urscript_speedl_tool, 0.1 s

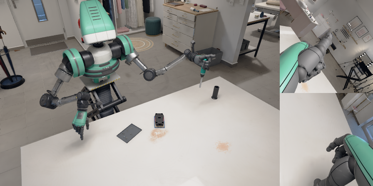R -364 866 829, -2 100 -4, -15 -5 -99, 48, tips 15 4 123, 15 91 126, 6 44 74, -9 40 66, -21 39 59. L 396 594 1125, -20 0 -98, -98 0 20, 0, tips 65 -95 80, 22 -39 70, 5 -37 70, -11 -34 68, -28 -40 73. Base. Camera 1738, -2 58 82, 100 4 0

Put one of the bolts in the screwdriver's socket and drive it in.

speedl(in_tool([0.189, -0.127, 0.051, 0.01, 0.06, -0.44]), a=5) # right
rq_move(164) # right
set_thumb([0.005, 0.040, -0.055]) # right
set_index([0.005, -0.052, -0.072]) # right
set_middle([0.000, 0.000, 0.000]) # right
set_ring([0.000, 0.000, 0.000]) # right
set_little([0.000, 0.000, 0.000]) # right
speedl(in_tool([-0.010, 0.171, 0.128, -0.27, -0.03, -0.01]), a=5) # left
rq_move(255) # left
set_thumb([0.000, 0.000, 0.000]) # left
set_index([0.000, 0.000, 0.000]) # left
set_middle([0.000, 0.000, 0.000]) # left
set_ring([0.000, 0.000, 0.000]) # left
set_little([0.000, 0.000, 0.000]) # left
set_base([0.000, 0.000, 0.00])
